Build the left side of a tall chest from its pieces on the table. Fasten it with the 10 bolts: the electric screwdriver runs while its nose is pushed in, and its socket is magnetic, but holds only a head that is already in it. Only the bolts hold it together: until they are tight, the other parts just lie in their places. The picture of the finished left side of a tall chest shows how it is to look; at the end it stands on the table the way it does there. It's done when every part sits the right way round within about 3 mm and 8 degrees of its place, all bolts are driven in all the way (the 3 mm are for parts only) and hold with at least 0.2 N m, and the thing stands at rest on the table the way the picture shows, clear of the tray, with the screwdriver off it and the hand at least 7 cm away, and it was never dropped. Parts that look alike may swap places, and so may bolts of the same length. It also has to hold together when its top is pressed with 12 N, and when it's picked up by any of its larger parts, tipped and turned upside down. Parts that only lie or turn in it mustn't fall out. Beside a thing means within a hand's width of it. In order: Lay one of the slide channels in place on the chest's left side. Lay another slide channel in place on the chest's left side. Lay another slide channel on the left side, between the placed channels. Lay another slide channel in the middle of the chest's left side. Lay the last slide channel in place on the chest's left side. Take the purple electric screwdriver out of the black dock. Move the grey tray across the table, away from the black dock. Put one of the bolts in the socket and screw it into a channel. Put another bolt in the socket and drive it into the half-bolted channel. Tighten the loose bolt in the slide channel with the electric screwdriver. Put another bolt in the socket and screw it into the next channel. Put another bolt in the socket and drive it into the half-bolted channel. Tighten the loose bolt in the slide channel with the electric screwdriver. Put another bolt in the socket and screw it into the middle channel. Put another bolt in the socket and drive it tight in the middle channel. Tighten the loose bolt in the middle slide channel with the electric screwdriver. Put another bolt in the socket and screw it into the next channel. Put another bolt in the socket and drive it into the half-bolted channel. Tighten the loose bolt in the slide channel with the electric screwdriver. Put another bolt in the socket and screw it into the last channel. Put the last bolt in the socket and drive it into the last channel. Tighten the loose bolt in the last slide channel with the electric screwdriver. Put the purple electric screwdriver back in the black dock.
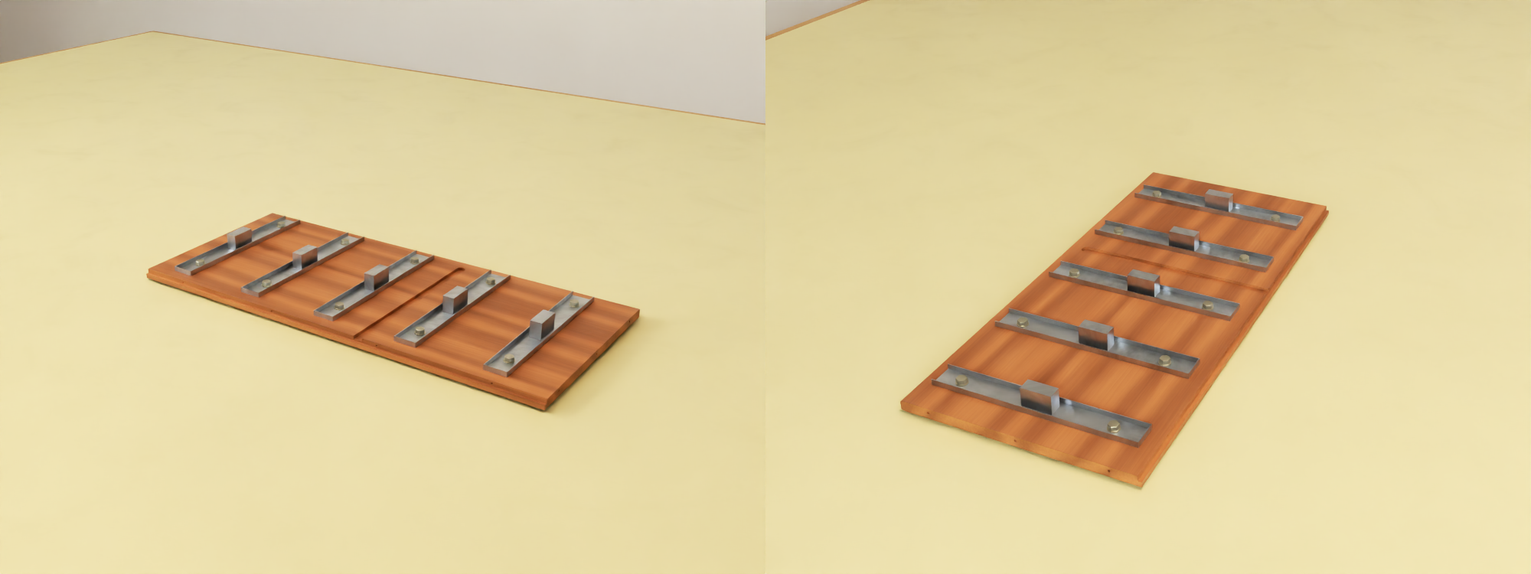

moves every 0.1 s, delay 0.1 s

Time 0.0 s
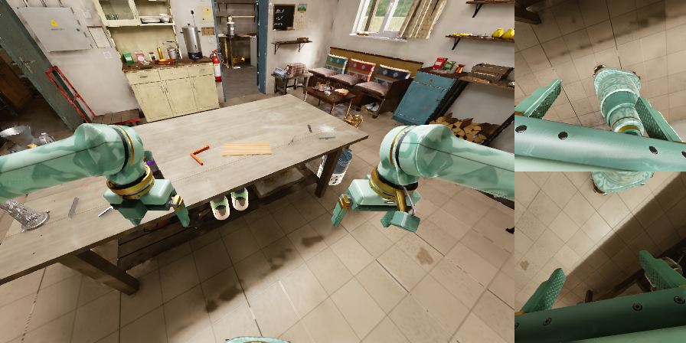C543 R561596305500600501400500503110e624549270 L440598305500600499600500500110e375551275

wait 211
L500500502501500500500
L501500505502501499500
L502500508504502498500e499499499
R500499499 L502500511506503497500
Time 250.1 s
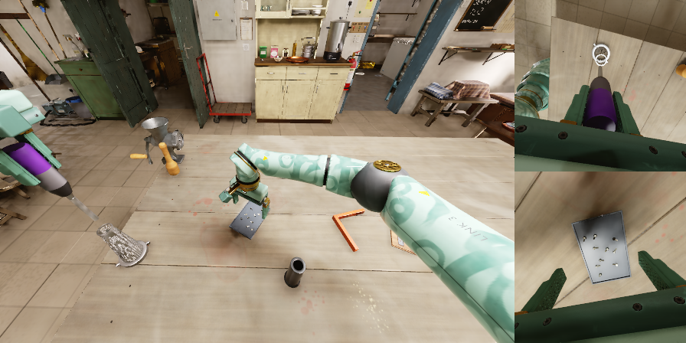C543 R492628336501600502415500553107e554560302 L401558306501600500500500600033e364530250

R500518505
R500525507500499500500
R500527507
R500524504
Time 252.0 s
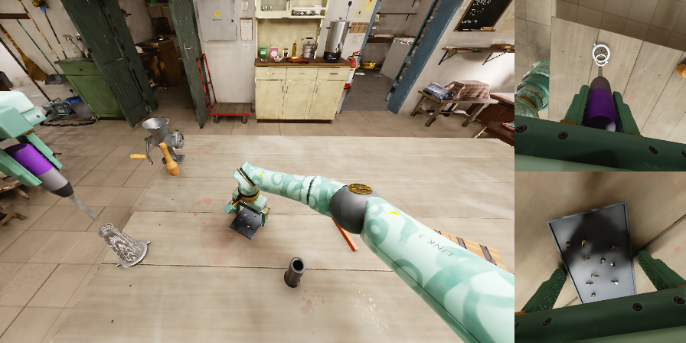C543 R492647340501600501415500552107e546571297 L401558306501600500500500600033e364530250

R501504500
R500499500500500500503
R500499499
hold
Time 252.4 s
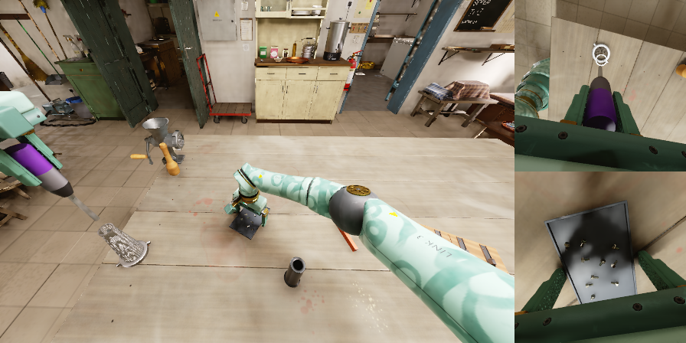C543 R492647341501600501415500552109e546571297 L401558306501600500500500600033e364530250

hold
hold
hold
hold
R501499500500500500460
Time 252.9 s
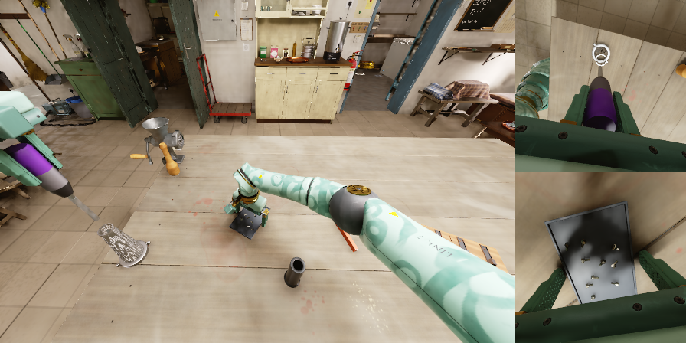C544 R491647340501600501415500552110e546571297 L401558306501600500500500600033e364530250

R501499500500500500460
R500500500500500500460
R500500500500500500490
R500500500500500500490
R500500500500500500490
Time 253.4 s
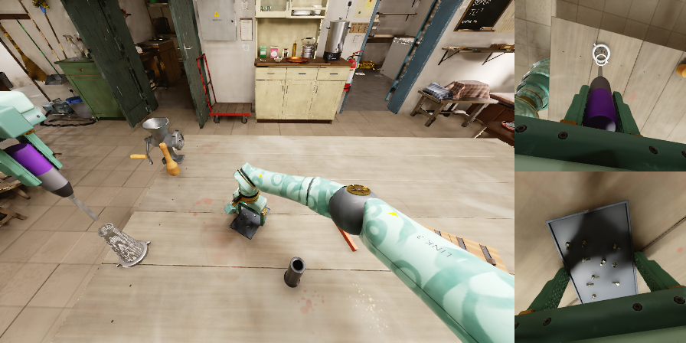C543 R492647340501600501415501552096e546571297 L401558306501600500500500600033e364530250

hold
hold
hold
hold
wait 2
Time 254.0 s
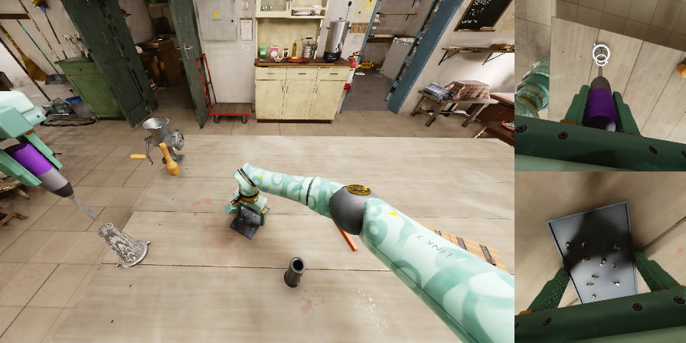C543 R492647340501600501415501552096e546571297 L401558306501600500500500600033e364530250

hold
hold
hold
hold
hold
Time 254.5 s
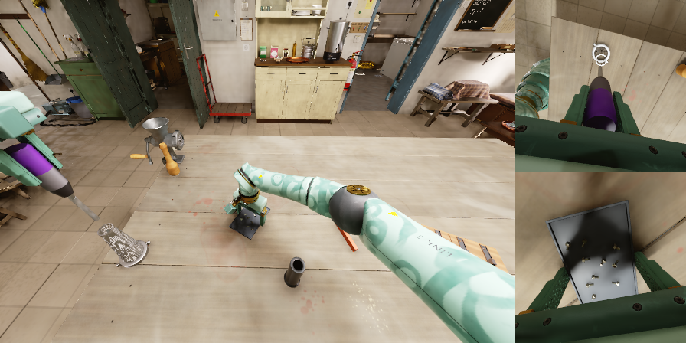C543 R492647340501600501415501552096e546571297 L401558306501600500500500600033e364530250

hold
hold
hold
hold
hold
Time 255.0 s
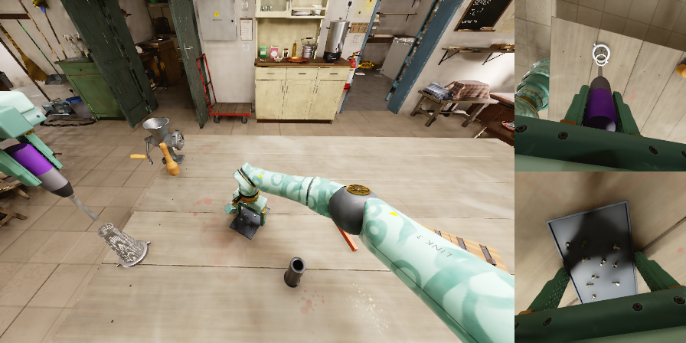C543 R492647340501600501415501552096e546571297 L401558306501600500500500600033e364530250

hold
hold
hold
hold
hold
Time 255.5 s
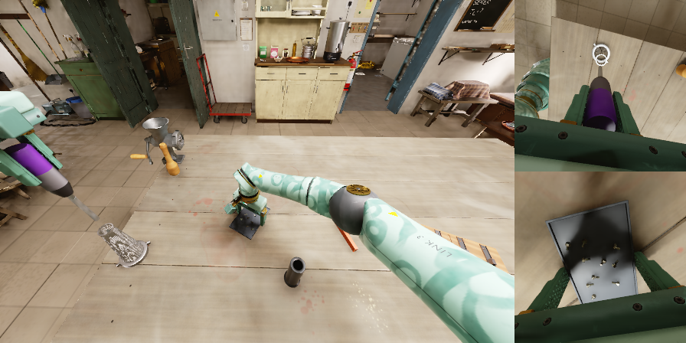C543 R492647340501600501415501552096e545571297 L401558306501600500500500600033e364530250

hold
hold
hold
hold
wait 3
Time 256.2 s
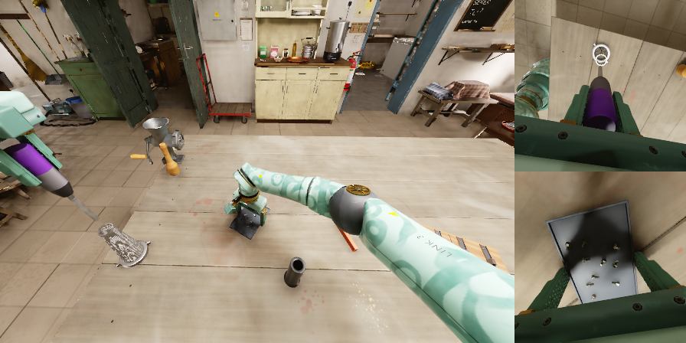C543 R492647340501600501415501552096e546571297 L401558306501600500500500600033e364530250

hold
hold
hold
hold
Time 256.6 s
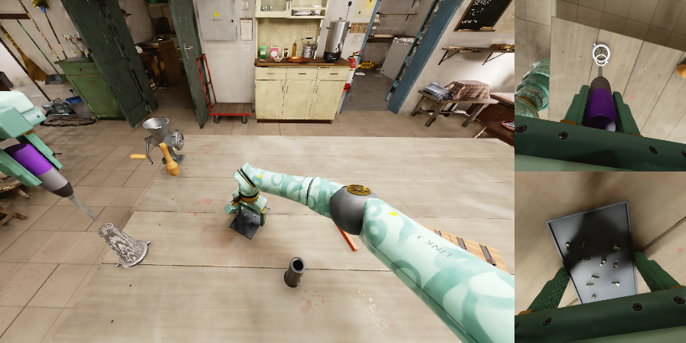C543 R492647340501600501415501552096e546571297 L401558306501600500500500600033e364530250

hold
hold
hold
hold
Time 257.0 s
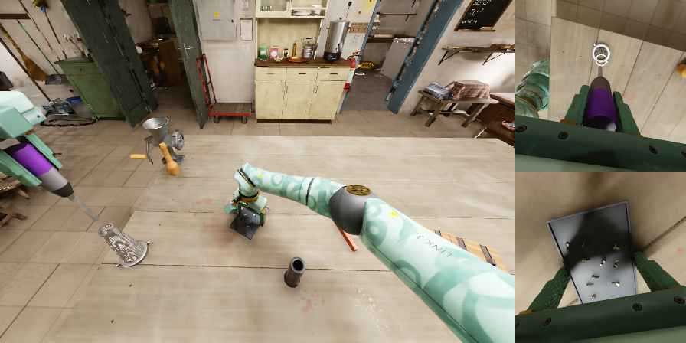C543 R492647340501600501415500552096e546571297 L401558306501600500500500600033e364530250

hold
hold
hold
hold
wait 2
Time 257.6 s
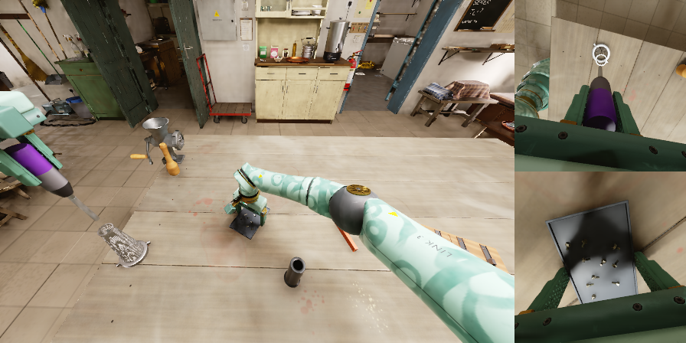C543 R492647340501600501415500552096e546571297 L401558306501600500500500600033e364530250

hold
hold
hold
hold
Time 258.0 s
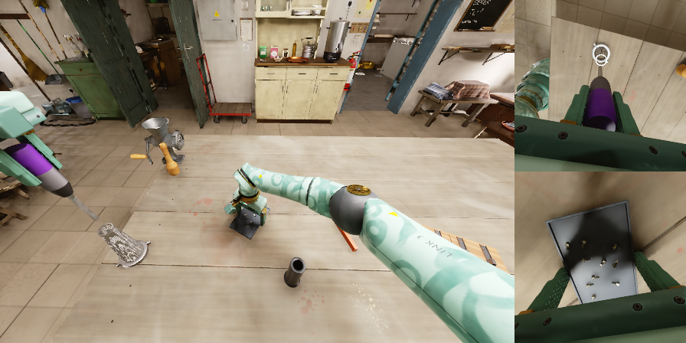C543 R492647340501600501415500552096e546571297 L401558306501600500500500600033e364530250

R500499500
R500496500
R500492500
R499485500
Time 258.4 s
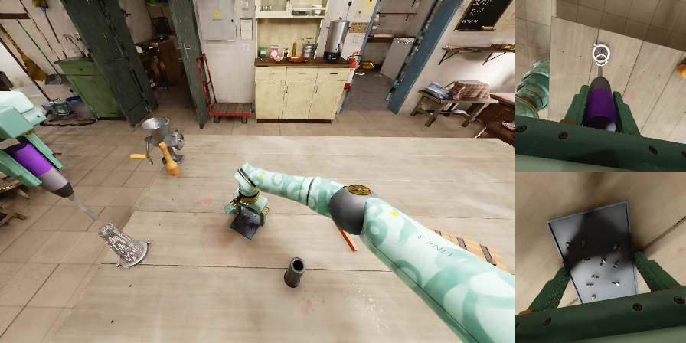C544 R492647340501600501415501552096e546571297 L401558306501600500500500600033e364530249

R500480499
R502476498
R509478499
R520483498
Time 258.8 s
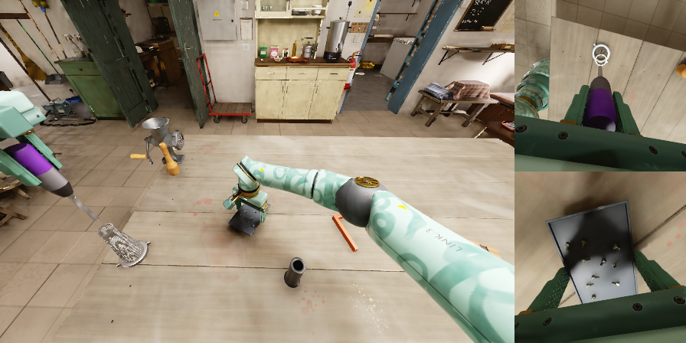C544 R492640340501600501415501552096e548568299 L401558306501600500500500600033e364530250

R531489497
R541493495
R547495495
R549496496
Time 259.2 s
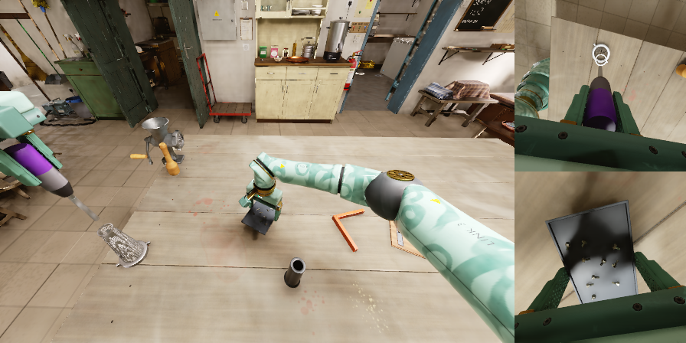C544 R506637339501600501415500552096e563565300 L401558306501600500500500600033e364530249

R548496497e543500492
R548496497
R548496496
R548495496
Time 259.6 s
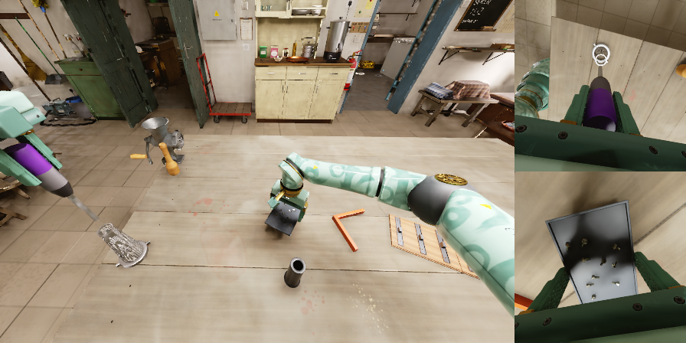C544 R527636338501600501415501552096e582564297 L401558306501600500500500600033e364530249

R548495495
R549495495
R548496495
R545496496
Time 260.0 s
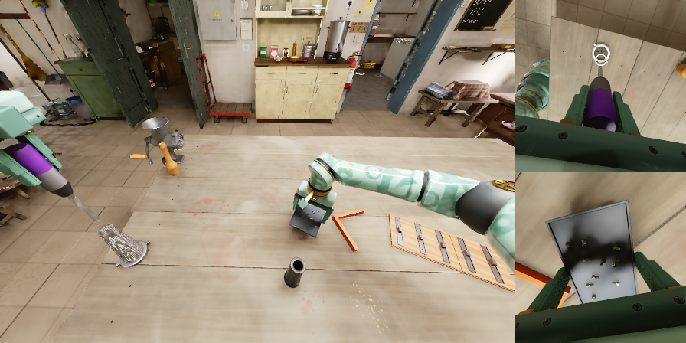C544 R547635336501600501415500552096e598562291 L401558306501600500500500600033e364530250

R538496497
R528496498
R517496498
R507496498
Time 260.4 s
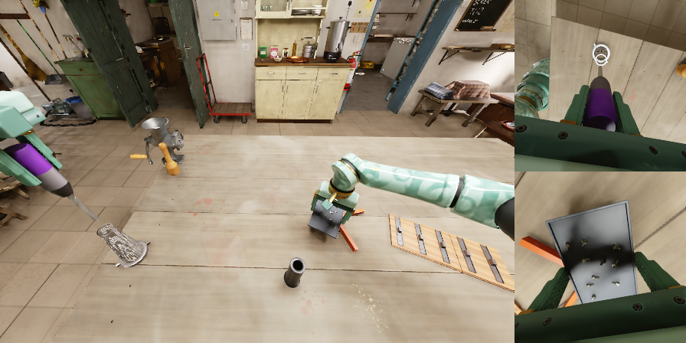C544 R562635335501600501415501552096e608559284 L401558306501600500500500600033e364530250

hold
hold
hold
hold
B500499500
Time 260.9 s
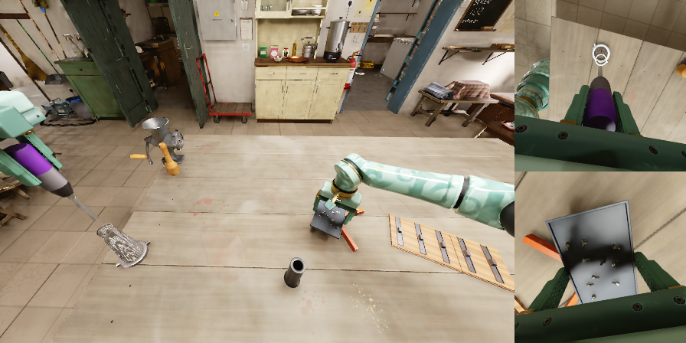C544 R563635335501600501415501552096e609559283 L401558306501600500500500600033e364530250

B500495500
B500490500
B500484500
B500478500
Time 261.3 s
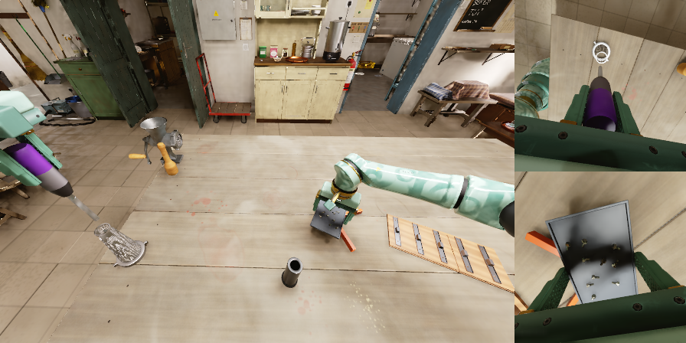C544 R563635335501600501415501552096e608559284 L401558306501600500500500600033e364530250

B501472500
B501466500
B500461500
B500457500
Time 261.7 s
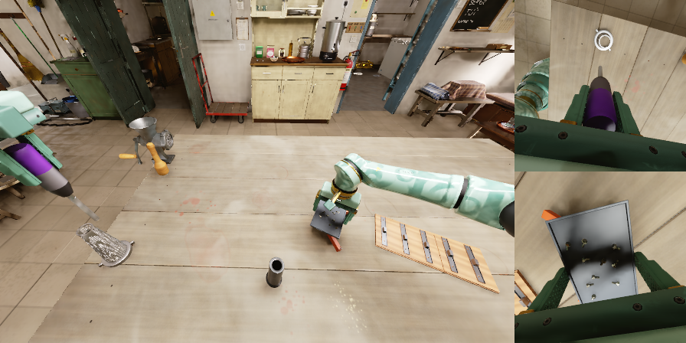C544 R563635335501600501415501552096e607559283 L401558306501600499500501600033e362530249

B501452500
B501448500
B500444500
B500441499
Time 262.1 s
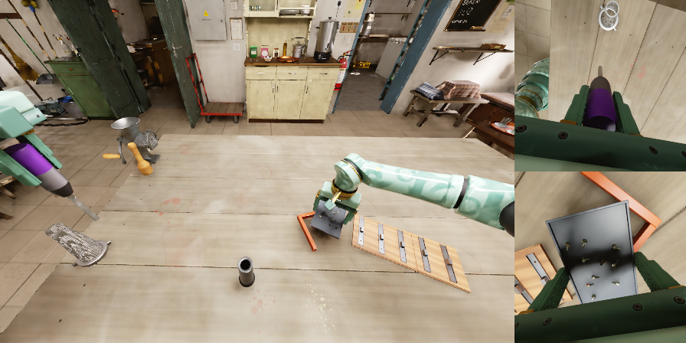C544 R563635335501600501415501552096e606559283 L401558306501600499500501600033e361530249

B501438499
B501436500
B501434500
B501433500
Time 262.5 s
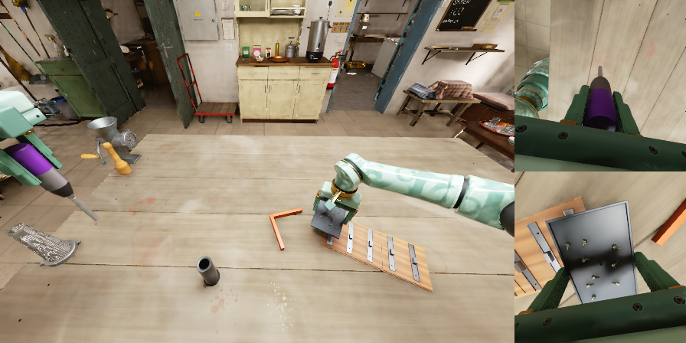C544 R563635335501600501415501552096e605559283 L401558306501600499500501600033e361530249

B500432500
B500432500
B501432500
B501433500
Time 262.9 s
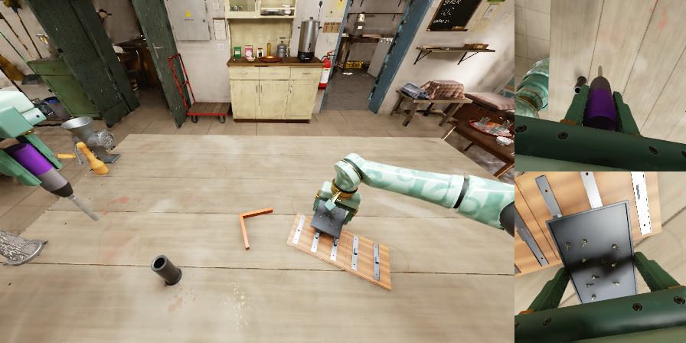C543 R563635335501600501415501552096e605559284 L401558306501600500500500600033e360530250

B501435500
B501437499
B500439499
B500442500
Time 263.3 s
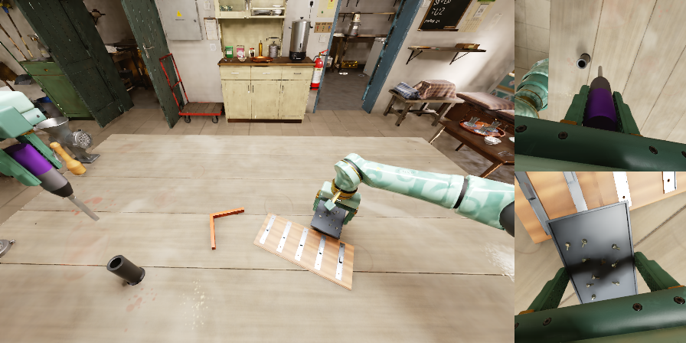C544 R563635335501600501415501552096e606559284 L401558306501600500500500600033e361530250

B501445500
B501449500
B500453500
B500458500
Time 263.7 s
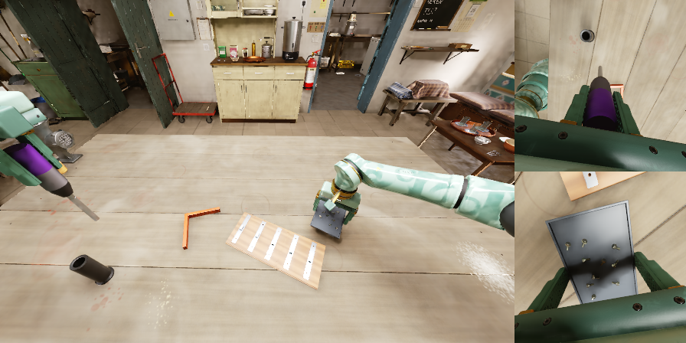C544 R563635335501600501415501552096e606559283 L401558306501600499500501600033e361530249

B501463500
B501468500
B500474500
B500480500
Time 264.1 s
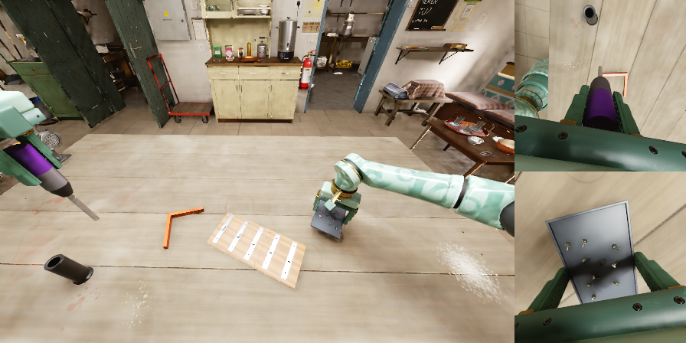C544 R563635335501600501415501552096e607559283 L401558306501600499500501600033e362530249

B500485500
B500491500
hold
hold
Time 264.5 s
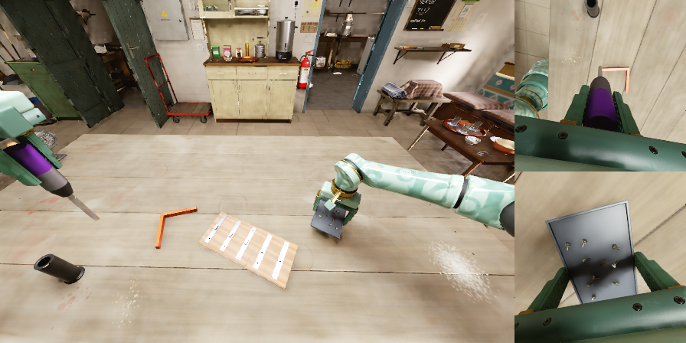C544 R562635335501600501415501552096e608559283 L401558306500600500500500600033e363530249

hold
hold
hold
hold
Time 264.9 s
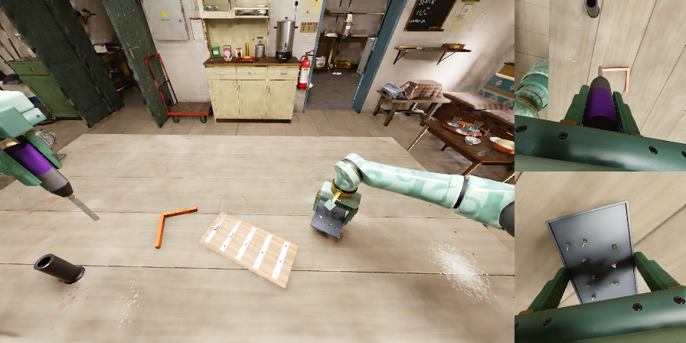C544 R563635335501600501415501552096e609559284 L401558306501600500500500600033e364530250

hold
hold
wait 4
R501498499
R502500500
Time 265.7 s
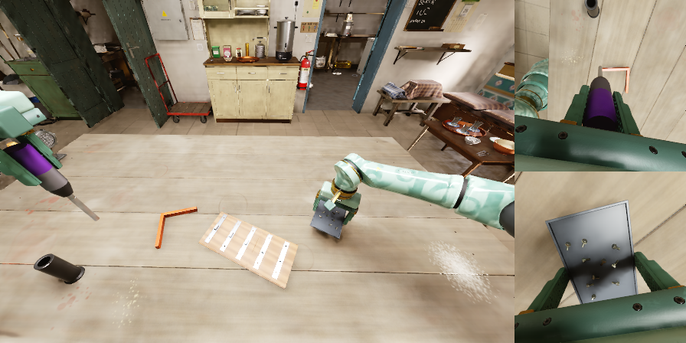C544 R563635335501600501415501552096e609559284 L401558306501600500500500600033e364530250

R504504500
R504507500
R504509500
R504509500
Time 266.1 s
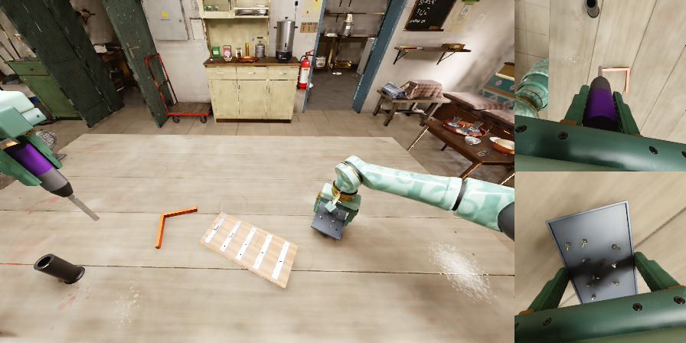C544 R564638335501600501415501552096e609560283 L401558306501600500500500600033e364530250

R504508499
R502506499
R501503500
R500501500
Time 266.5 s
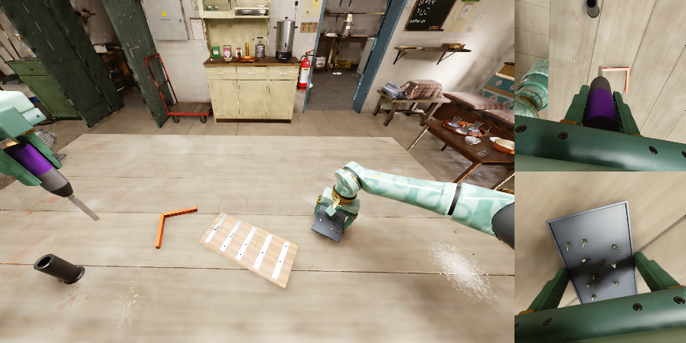C544 R565643336501600501415501552096e608563283 L401558306501600500500500600033e364530250

R500499499
hold
hold
hold
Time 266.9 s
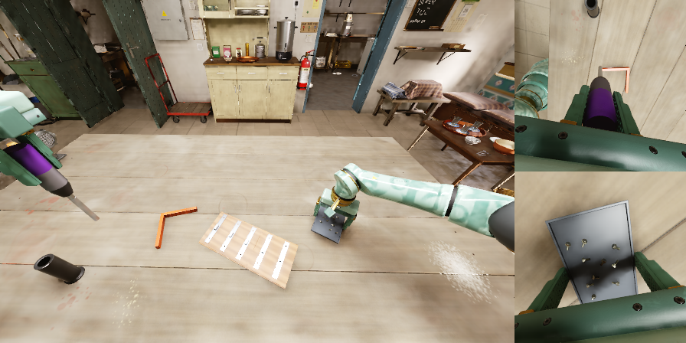C544 R566645336501600501415501552096e608564283 L401558306501600500500500600033e364530250

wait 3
R500497500
R500498500
R500499499
R500500499
R500501499
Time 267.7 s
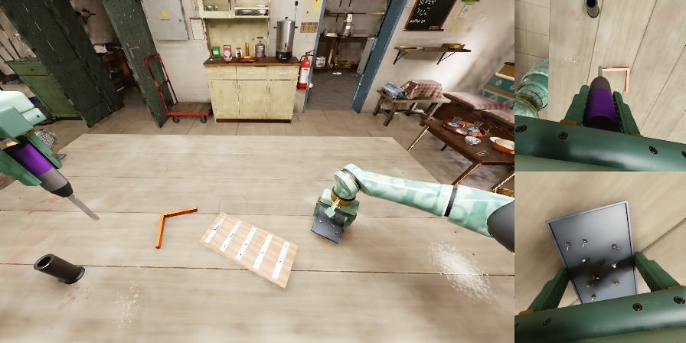C544 R566645336501600501415501552096e608564283 L401558306501600500500500600033e364530250

R500501499
R500500499
R500499499
hold
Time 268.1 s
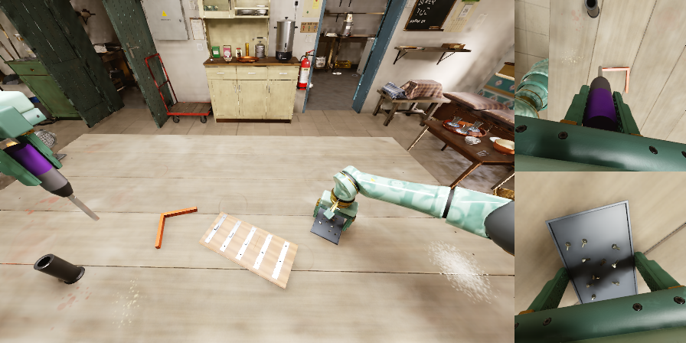C544 R566647336501600501415501552096e607565283 L401558306501600500500500600033e364530250

R500498500
R500500500500500500514
hold
hold
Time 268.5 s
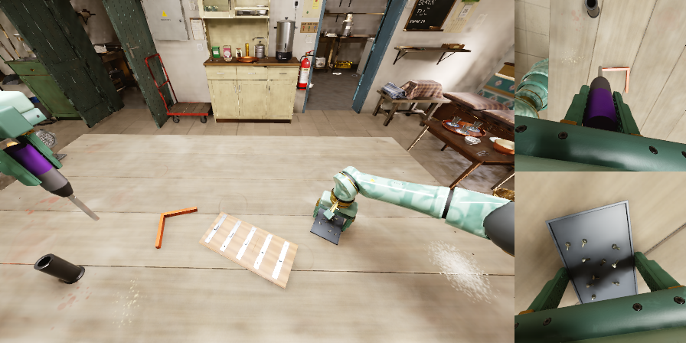C543 R566647336501600501415500552104e607565283 L401558306501600500500500600033e364530250

hold
hold
hold
hold
hold
hold
hold
hold
R500500499
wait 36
R500496499 L507500499500502500500
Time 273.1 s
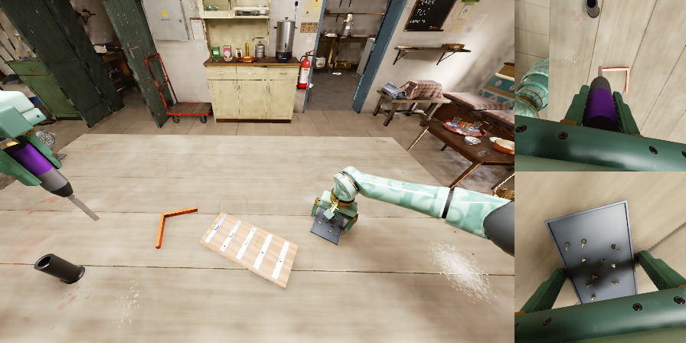C543 R566647336501600501415500552110e607565283 L401558306501600500500500600033e364530250

R500492499 L515501499500505500500
R501485500500503500500 L528503500500509500500
R501481500500508501500 L539506500500512500500
R502481500501517502500 L546509501500514500500
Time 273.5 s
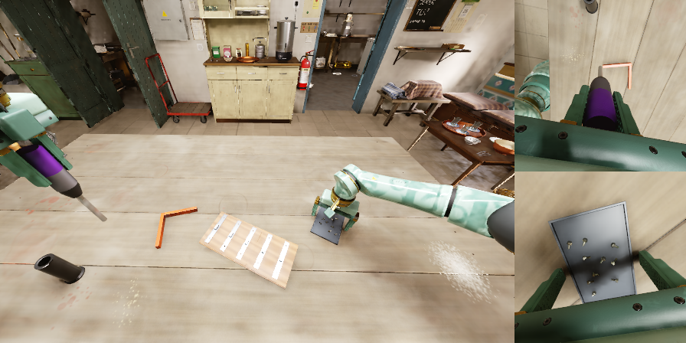C543 R566644336501600501416501554110e608563283 L407559306500600500507500600033e365529253

R503484498501526503500 L548510501500515499500
R504486498501534505500 L549510501500516499500
R504489497501538506500 L550510502500516499500
R504490496500539506500 L552511502500516499500
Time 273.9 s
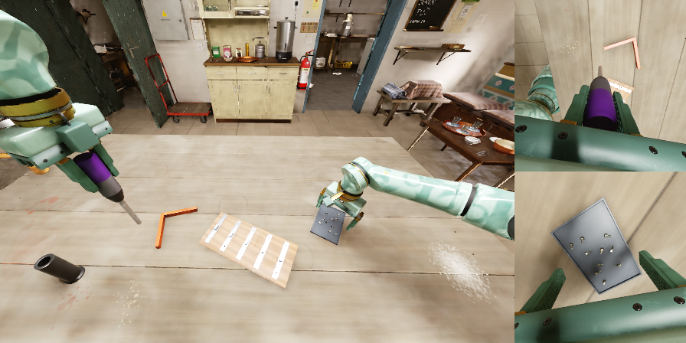C543 R567637336497600503440496580110e612562280 L427564307500600499528501596033e371528265

R504490497499539506500 L552511502500516499500
R504490497499539506500 L552511502500516499500
R503490497499539507500 L553510502500516499500
R503490497498537508500 L553510502501516499500
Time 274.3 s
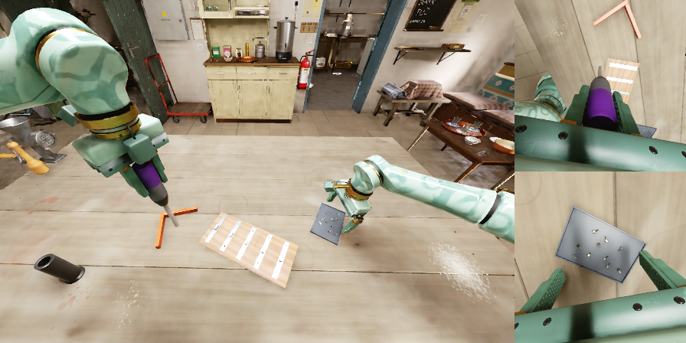C544 R569633335491599506494494600110e617563274 L449569308500600499550501587033e383527281

R504491497497535508500 L551510502501516500500
R503493498497528506500 L549510502500516500500
R502495499498519504500 L548510502500516499500
R501496499499510502500 L548509502500516499500
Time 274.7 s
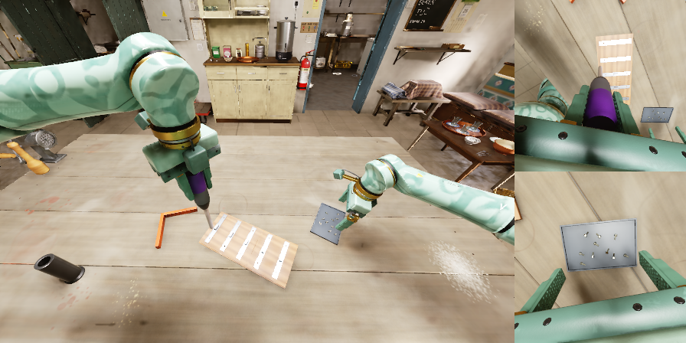C543 R570629334484598509544499590110e620564270 L470574309500600499569501572033e400527295

L548509502500516499500
L548509502501516499500
R500500500 L546508502501515500500
L537505501501512500500
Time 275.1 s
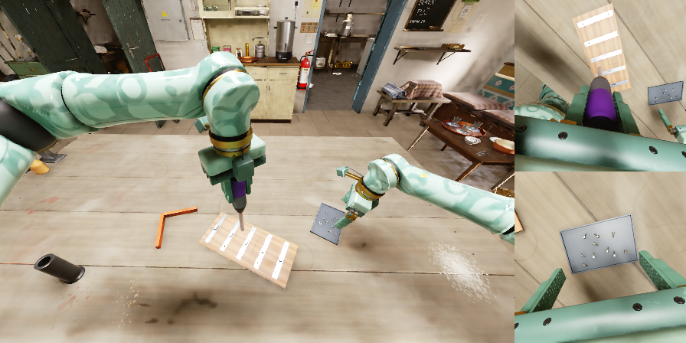C543 R571628334483598509552501586110e621564269 L491578310500600499584500554033e418528302

L525503500500508499500
L513501499500504499500
hold
hold
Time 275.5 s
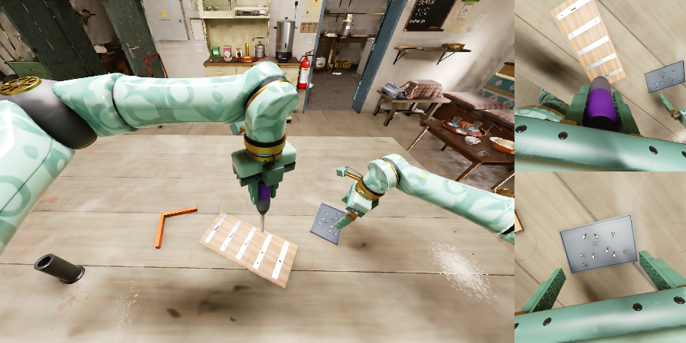C543 R571628334483598509551501586110e621564269 L502580310501600499590500543033e430528305

hold
hold
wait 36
R500500500500501499475
R499504503498503497500
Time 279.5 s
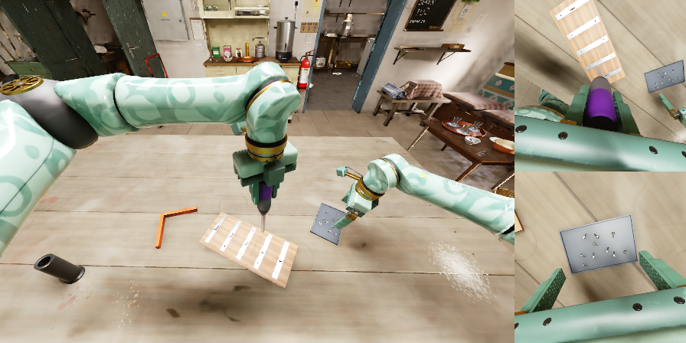C543 R571628334483598509552501586109e621564269 L503580310501600499590500543033e430528305

R498509508495506494460
R497515515492511490460
R497520519491515487460
R498521516492513488465
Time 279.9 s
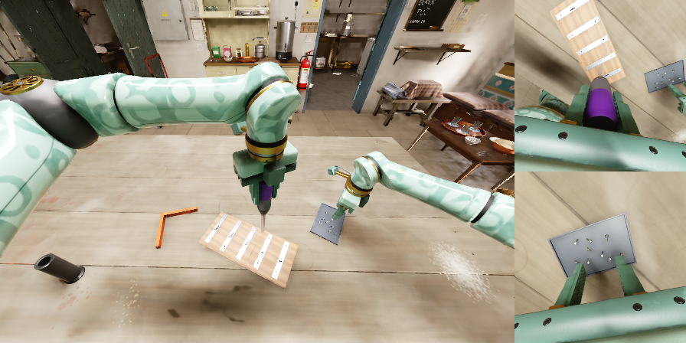C543 R570634339494600502562502579030e615565276 L503580310501600499590500543033e430528305

R499520509495509491500
R500515504
R500510501
R500504500
